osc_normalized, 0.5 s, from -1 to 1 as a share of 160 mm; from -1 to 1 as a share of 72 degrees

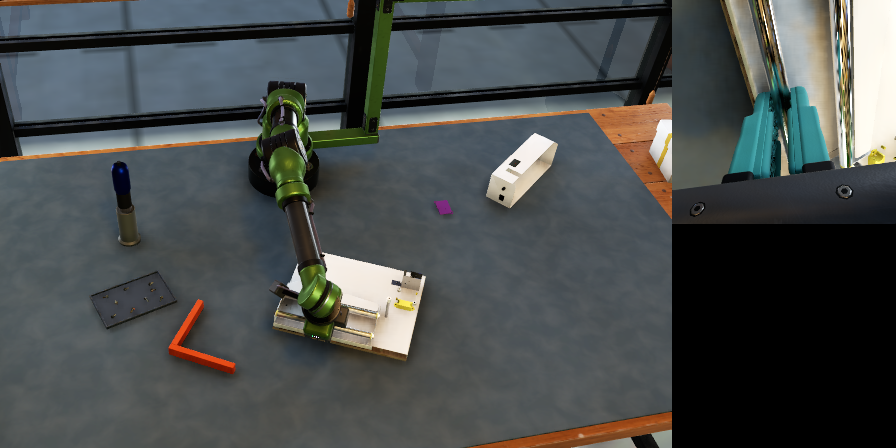R 505 -10 40, -41 22 -88, -78 41 47, 12. Camera 1477 -307 1243, -70 21 -68, 23 97 7

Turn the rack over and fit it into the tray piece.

[-0.001, 0.000, 0.000, -0.002, -0.002, -0.001, 0.42]
